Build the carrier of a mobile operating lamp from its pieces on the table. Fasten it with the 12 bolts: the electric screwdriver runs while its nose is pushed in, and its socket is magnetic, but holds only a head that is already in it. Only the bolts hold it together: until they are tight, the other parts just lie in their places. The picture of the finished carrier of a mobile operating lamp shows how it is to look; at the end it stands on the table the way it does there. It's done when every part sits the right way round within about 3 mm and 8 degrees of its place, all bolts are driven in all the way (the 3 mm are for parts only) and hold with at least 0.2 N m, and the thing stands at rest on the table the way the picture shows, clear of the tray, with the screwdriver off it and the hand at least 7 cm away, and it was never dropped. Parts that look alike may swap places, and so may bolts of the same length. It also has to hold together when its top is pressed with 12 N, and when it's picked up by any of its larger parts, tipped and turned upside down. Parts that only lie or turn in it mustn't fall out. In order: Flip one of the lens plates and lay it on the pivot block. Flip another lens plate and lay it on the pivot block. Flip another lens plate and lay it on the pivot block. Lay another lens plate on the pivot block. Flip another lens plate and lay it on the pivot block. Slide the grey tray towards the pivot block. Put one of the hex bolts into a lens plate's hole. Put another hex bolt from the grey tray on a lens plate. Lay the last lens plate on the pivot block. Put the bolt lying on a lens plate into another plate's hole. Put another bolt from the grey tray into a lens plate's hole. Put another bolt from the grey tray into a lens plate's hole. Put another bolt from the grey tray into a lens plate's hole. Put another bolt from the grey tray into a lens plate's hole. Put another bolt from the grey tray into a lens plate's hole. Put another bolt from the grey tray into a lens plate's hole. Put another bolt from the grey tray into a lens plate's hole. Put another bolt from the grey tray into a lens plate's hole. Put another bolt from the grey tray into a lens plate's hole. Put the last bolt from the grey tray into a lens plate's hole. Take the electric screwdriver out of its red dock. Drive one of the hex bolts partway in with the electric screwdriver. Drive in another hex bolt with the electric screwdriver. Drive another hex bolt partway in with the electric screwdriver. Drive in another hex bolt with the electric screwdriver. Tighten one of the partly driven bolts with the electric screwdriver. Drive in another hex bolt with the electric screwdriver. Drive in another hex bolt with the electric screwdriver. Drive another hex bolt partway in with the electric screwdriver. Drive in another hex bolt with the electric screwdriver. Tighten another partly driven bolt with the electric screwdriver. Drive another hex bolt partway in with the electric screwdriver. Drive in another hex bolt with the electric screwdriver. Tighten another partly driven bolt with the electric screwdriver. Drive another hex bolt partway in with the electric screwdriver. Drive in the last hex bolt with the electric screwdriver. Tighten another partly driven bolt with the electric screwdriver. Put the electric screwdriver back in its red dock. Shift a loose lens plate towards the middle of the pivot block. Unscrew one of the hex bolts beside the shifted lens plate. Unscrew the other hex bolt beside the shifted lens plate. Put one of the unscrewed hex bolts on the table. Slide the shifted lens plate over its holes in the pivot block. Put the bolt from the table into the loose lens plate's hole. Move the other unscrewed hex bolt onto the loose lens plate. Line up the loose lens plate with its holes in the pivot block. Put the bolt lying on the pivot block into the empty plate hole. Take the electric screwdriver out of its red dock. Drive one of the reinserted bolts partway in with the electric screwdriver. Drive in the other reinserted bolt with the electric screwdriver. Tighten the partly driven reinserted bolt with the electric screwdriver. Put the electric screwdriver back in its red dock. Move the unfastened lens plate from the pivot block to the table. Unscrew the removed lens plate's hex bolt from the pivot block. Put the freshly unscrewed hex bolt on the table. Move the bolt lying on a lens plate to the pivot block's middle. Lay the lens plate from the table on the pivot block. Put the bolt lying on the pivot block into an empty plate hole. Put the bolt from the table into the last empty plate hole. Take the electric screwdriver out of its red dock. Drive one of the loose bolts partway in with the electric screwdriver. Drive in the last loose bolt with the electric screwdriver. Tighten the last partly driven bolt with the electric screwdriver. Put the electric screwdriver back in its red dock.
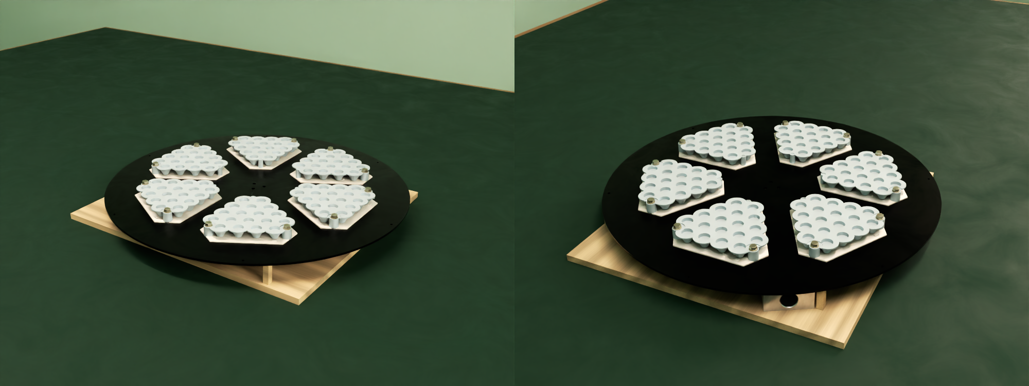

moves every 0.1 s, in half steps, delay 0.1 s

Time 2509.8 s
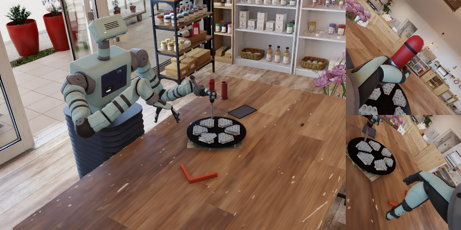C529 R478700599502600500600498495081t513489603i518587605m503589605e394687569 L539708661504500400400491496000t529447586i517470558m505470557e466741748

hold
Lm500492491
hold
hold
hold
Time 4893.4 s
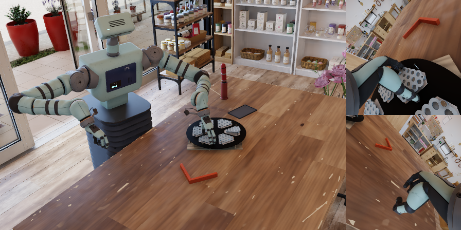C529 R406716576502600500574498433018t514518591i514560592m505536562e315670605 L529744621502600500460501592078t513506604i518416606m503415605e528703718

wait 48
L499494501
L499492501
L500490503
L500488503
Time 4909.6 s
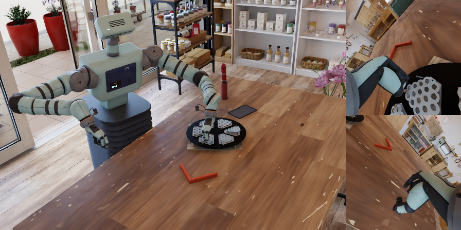C529 R406716576502600500574498433018t514518591i514560592m505536562e315670605 L525740611502600501529499596000t517463568i515460605m505464563e526699707

L499504504
L499506504
L499504504
L500504503
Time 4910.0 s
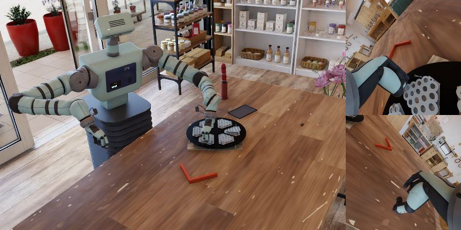C529 R406716576502600500574498433018t514518591i514560592m505536562e315670605 L525742611502600501529499596000t517463568i515460605m505464563e526700707

hold
L500500503
L500500503
L501502501
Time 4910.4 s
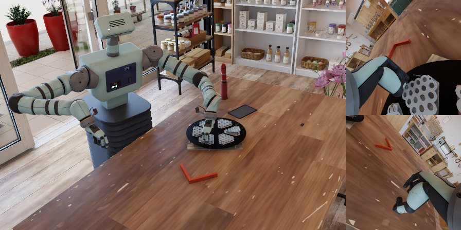C529 R406716576502600500574498433018t514518591i514560592m505536562e315670605 L525743611502600501529499596000t517463568i515460605m505464563e526701707

L501502501
L500500503
L497500503
L497500503
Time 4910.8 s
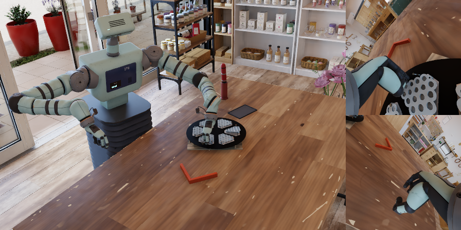C529 R406716576502600500574498433018t514518591i514560592m505536562e315670605 L526744611502600501529499596000t517463568i515460605m505464563e526701707

L499500501
L500500503i500501500
L500496503
hold
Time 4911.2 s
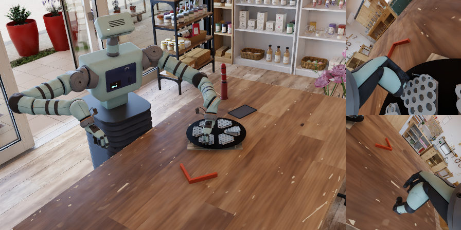C529 R406716577502600500574498433018t514518591i514560592m505536562e315670605 L525744611502600501529499596000t517463568i515460605m505464563e526701707

Li500499500
Li500499500
hold
hold
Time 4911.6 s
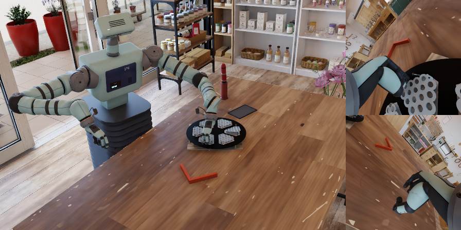C529 R406716576502600500574498433018t514518591i514560592m505536562e315670605 L526744611502600501529499596000t517463568i515462604m505464563e526701707

Li500499501
hold
hold
Li499498501
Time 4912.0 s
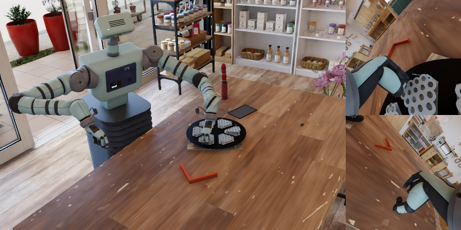C529 R406716576502600500574498433018t514518591i514560592m505536562e315670605 L526744611502600501529499596000t517463568i515461604m505464563e526701707

hold
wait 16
L499498504
hold
L497496506
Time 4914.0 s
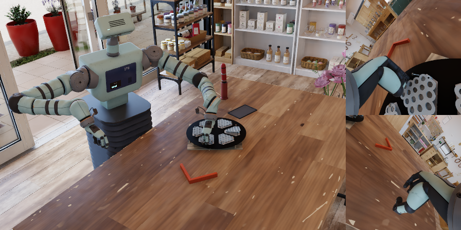C529 R406716576502600500574498433018t514518591i514560592m505536562e315670605 L525744611502600501529499596000t517463568i514460604m505464563e526701707

hold
L497496506
L497496506
L496496504
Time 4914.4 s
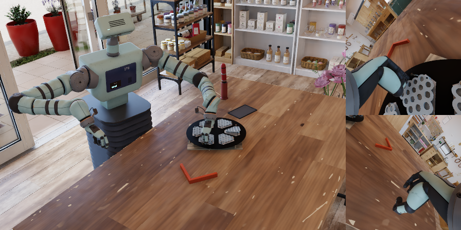C529 R406716576502600500574498433018t514518591i514560592m505536562e315670605 L525744612502600501529499596000t517463568i514460604m505464563e526701708

L496496504
L497496506
L497496506
L497498506
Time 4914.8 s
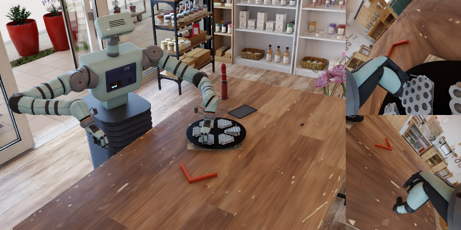C529 R406716576502600500574498433018t514518591i514560592m505536562e315670605 L524744612502600501529499596000t517463568i514460604m505464563e526701709

L497498508
hold
L496496504
hold
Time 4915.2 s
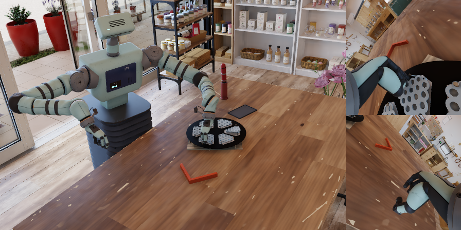C529 R406716577502600500574498433018t514518591i514560592m505536562e315670605 L523744613502600501529499596000t517463568i514460604m505464563e526701710

L497498503
L496498504
L494496503
L494496503
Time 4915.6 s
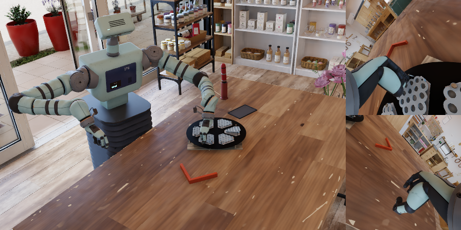C529 R406716576502600500574498433018t514518591i514560592m505536562e315670605 L523744614502600501529499596000t517463568i514460604m505464563e527701710

L493496501
hold
L497496500
L497498500
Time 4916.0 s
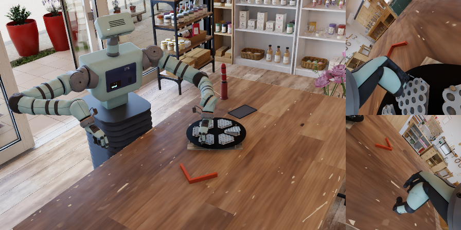C529 R406716576502600500574498433018t514518591i514560592m505536562e315670605 L522744613502600501529499596000t517463568i514460604m505464563e526701710

L496498501
L496498501
L496498501
L497496500
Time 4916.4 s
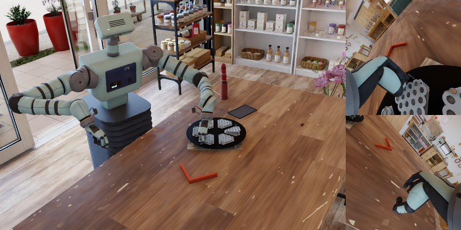C529 R406716576502600500574498433018t514518591i514560592m505536562e315670605 L521744613502600501529499596000t517463568i514460604m505464563e526702709

L497496500
L497494503
L499494501
L501492501
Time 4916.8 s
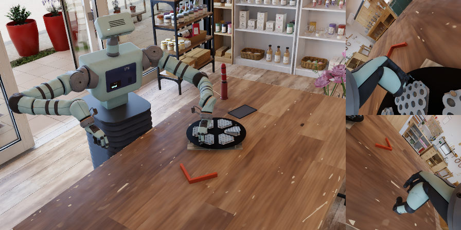C529 R406716576502600500574498433018t514518591i514560592m505536562e315670605 L520743613502600501529499596000t517463568i514460604m505464563e526702709

L501490501
L503486500
L506480500
L507474499
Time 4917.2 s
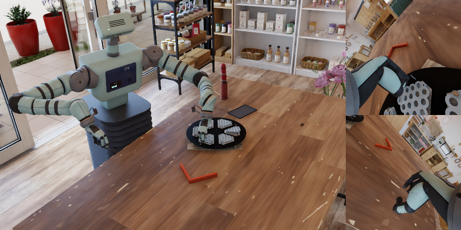C529 R406716576502600500574498433018t514518591i514560592m505536562e315670605 L521741612502600501529499596000t517463568i514460604m505464563e527700709

L509472497
L507476499
L503482500
hold
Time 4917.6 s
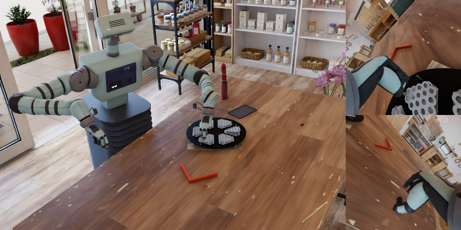C529 R406716576502600500574498433018t514518591i514560592m505536562e315670605 L523736612502600501529499596000t517463568i514460604m505464563e528698708

hold
hold
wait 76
L499500504
L497506506
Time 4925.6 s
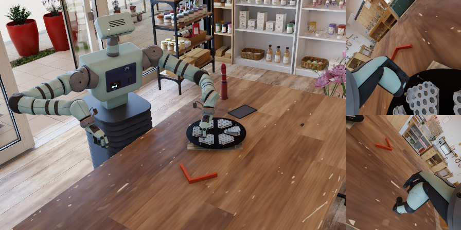C529 R406716576502600500574498433018t514518591i514560592m505536562e315670605 L523737612502600501529499596000t517463568i514460604m505464563e528698708

L497512508
L497516511
L497516511
L497514508
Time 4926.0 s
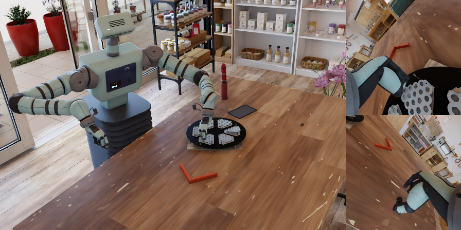C529 R406716576502600500574498433018t514518591i514560592m505536562e315670605 L522740613502600501529499596000t517463568i514460604m505464563e527700710

L499510504
L500506503
L499506504
L497504503
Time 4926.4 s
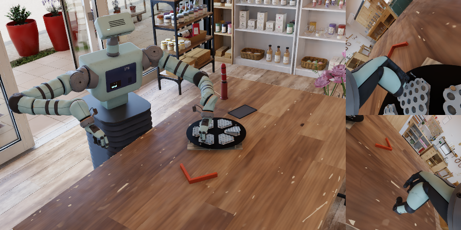C529 R406716576502600500574498433018t514518591i514560592m505536562e315670605 L522743614502600501529499596000t517463568i514460604m505464563e527701710

L497500500
L496498499
L494498500
L494496500
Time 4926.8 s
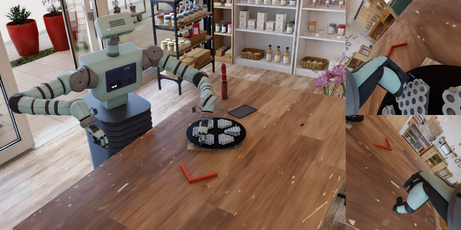C529 R406716576502600500574498433018t514518591i514560592m505536562e315670605 L521743613502600501529499596000t517463568i514460604m505464563e526701710

L494496500
L496498501
L496498501
L496496501
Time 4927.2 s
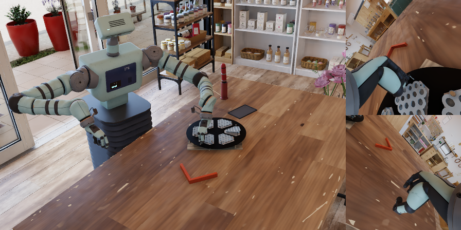C529 R406716576502600500574498433018t514518591i514560592m505536562e315670605 L520743613502600501529499596000t517463568i514460604m505464563e526702709

L496496501
L494496503
L494496503
L494498503
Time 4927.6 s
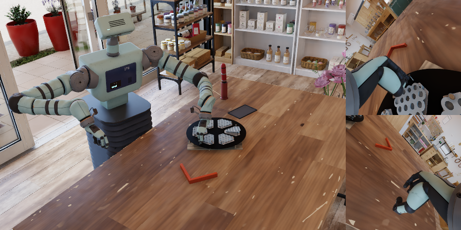C529 R406716576502600500574498433018t514518591i514560592m505536562e315670605 L519743613502600501529499596000t517463568i514460604m505464563e526702709

L494498503
L494498503
L494498503
L496498501
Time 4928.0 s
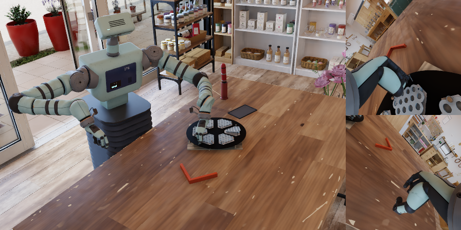C529 R406716576502600500574498433018t514518591i514560592m505536562e315670605 L518744613502600501529499596000t517463568i514460604m505464563e526702709

L496498501
L497496503
L497496503
L496496501
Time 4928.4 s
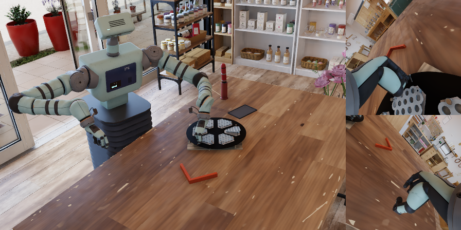C529 R406716576502600500574498433018t514518591i514560592m505536562e315670605 L517744613502600501529499596000t517463568i514460604m505464563e526702709

L496494501
hold
L500492503
L503488503
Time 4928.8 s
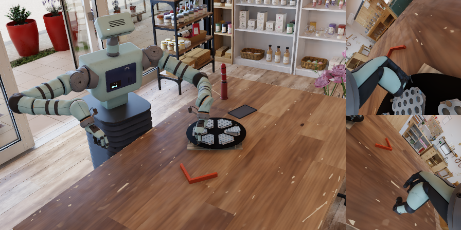C529 R406716576502600500574498433018t514518591i514560592m505536562e315670605 L517743613502600501529499596000t517463568i514460604m505464563e526702709

L503484503
L501476501
L500468500
L500466500
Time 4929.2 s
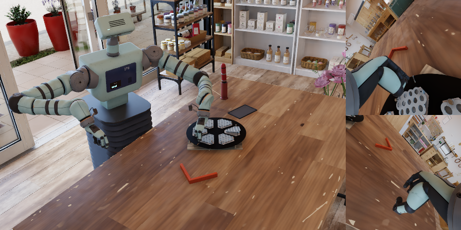C529 R406716576502600500574498433018t514518591i514560592m505536562e315670605 L517738613502600501529499596000t517463568i514460604m505464563e527699709

L501468501
L501470501
L501478501
L501488501
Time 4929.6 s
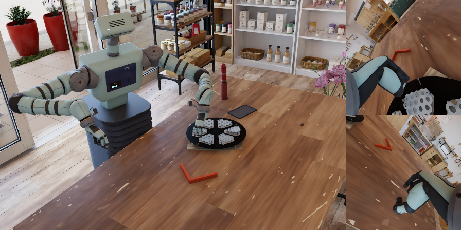C529 R406716576502600500574498433018t514518591i514560592m505536562e315670605 L517733612502600501529499596000t517463568i514460604m505464563e528696709

hold
hold
hold
hold
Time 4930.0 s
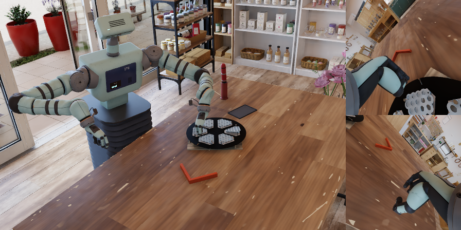C529 R406716576502600500574498433018t514518591i514560592m505536562e315670605 L518732612502600501529499596000t517463568i514460604m505464563e528696708

hold
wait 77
Lt500500505i499493502
Lt499506523i498478504
Lt497525535i498462502
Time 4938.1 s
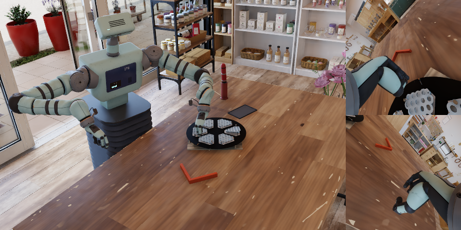C529 R406716576502600500574498433018t514518591i514560592m505536562e315670605 L518732612502600501529499596000t517463574i513453606m505464563e528696708

Lt496541531i499459498
Lt496542515i500470495
Lt498527502
Lt499513497
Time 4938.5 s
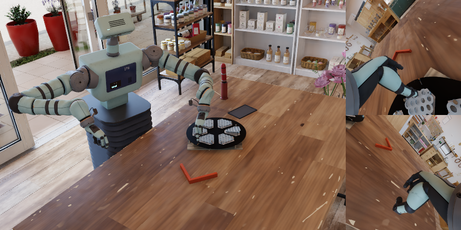C529 R406716576502600500574498433018t514518591i514560592m505536562e315670605 L518732612502600501529499596053t513505605i512415605m505464563e528696708

hold
Lt500503499
hold
Lt500493501i500503500
L499498504499494501500t500488498i500509495
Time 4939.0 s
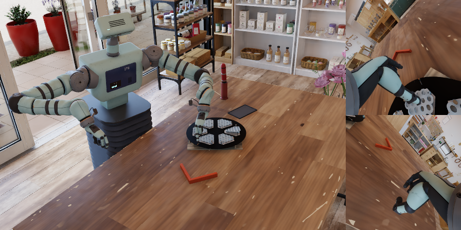C529 R406716576502600500574498433018t514518591i514560592m505536562e315670605 L518732612502600501529499596059t513511603i513414605m505464563e528696708

L500498506499486504500t500485492i500511491
L500500506500478506500t500486487i500509489
L500502506499470507500t500489489i500508489
L501504507499464507500t501489493i501510493
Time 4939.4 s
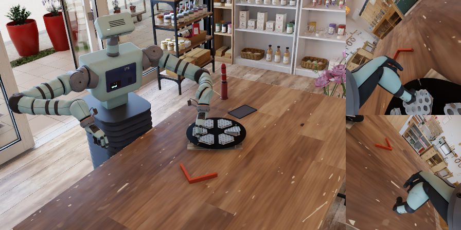C529 R406716577502600500574498433018t514518591i514560592m505536562e315670605 L518733613498600500516500599034t513493595i513428596m505464563e529697711

L500504508499464507500t501490497i501510496
L498504510497464508500t501489499i501509499
L500504508497464508500t501490500i501511500
L500504508500464508500i501505500
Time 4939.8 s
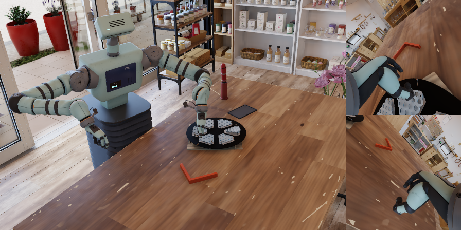C529 R406716576502600500574498433018t514518591i514560592m505536562e315670605 L518735615492600497487502599016t514481590i514440591m505464563e529699714

L499504507500464508500i501505500
L499504507497464508500t500501500i500502500
L499502507497462508500t499501498i501508497m500500498
L499502507499462507500t501491495i503515493m500500497
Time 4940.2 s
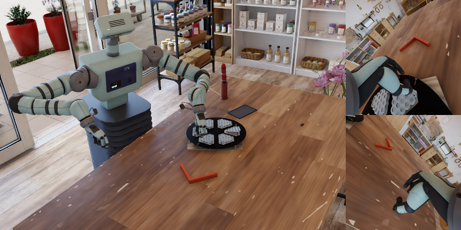C529 R406716576502600500574498433018t514518591i514560592m505536562e315670605 L518736616487599493460501592009t514476591i515446592m505464562e528702715

L499502507499464507500t502482491i504520488
L499502507499464507500i502514492m500500497
L501504507500464508500t499505503i497489506m500500502
L500504508497466508500m500500503
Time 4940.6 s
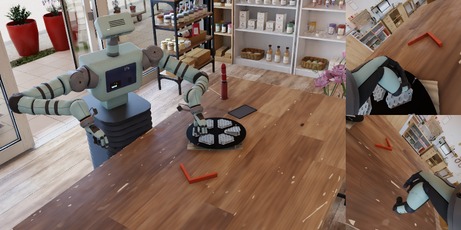C529 R406716576502600500574498433018t514518591i514560592m505536562e315670605 L518737617484598488436499577000t515467586i517458586m505464559e526705714

L500506508499468507500m500500502
L499510507500476506500t500504502m500500501
L499514507500484503500
L500512506
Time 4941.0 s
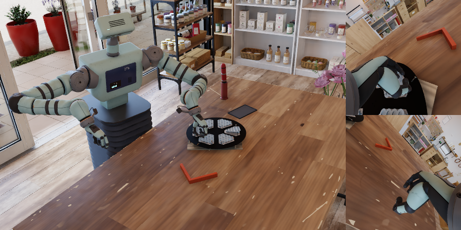C529 R406716576502600500574498433018t514518591i514560592m505536562e315670605 L518740619482597483421496561005t514474590i515448591m505464562e524708714

L500508503
hold
hold
hold
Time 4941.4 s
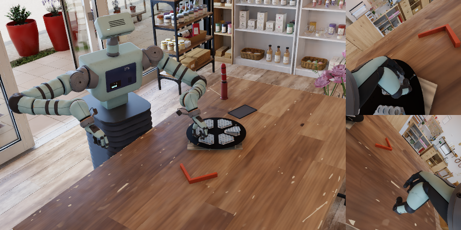C529 R406716576502600500574498433018t514518591i514560592m505536562e315670605 L518742619482597483420496560006t515474590i515448591m505464562e524708714

hold
L500498503
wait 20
L499496501
L497498500
L497500497500498500500
L497502494
L497502494
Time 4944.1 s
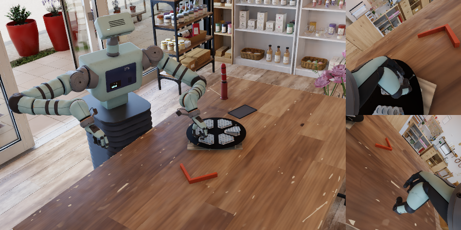C529 R406716576502600500574498433018t514518591i514560592m505536562e315670605 L518742619482597483420496559006t515474590i515448591m505464562e523709713

L496502496
L496504496
L493504496499498501500
L493504496
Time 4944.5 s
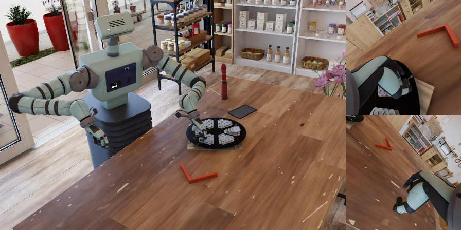C529 R406716576502600500574498433018t514518591i514560592m505536562e315670605 L517744617482597483419496559006t515474590i515448591m505464562e522710711

L496504496
L497504497
L499506499
L499508501
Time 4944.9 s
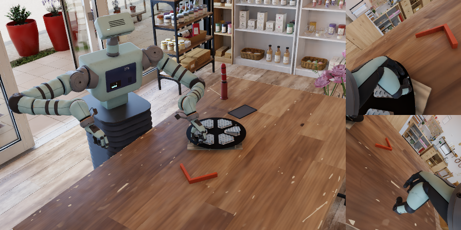C529 R406716576502600500574498433018t514518591i514560592m505536562e315670605 L516745616482597482419495558006t515474590i515448591m505464562e521711710

L500508503
L503508503
L503508503
L500506503
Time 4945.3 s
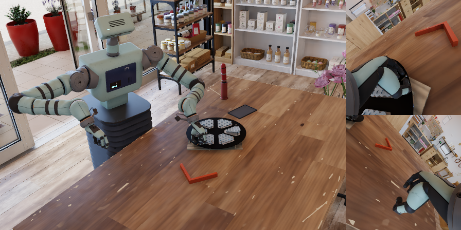C529 R406716576502600500574498433018t514518591i514560592m505536562e315670605 L516748616482597482419495558006t515474590i515448591m505464562e521711711

L500496503
L500496503i500499501
hold
hold
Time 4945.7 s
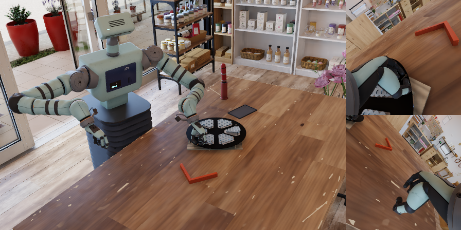C529 R406716576502600500574498433018t514518591i514560592m505536562e315670605 L516748616482597482419496558006t515474590i515447591m505464562e521712711

hold
hold
hold
L500500503
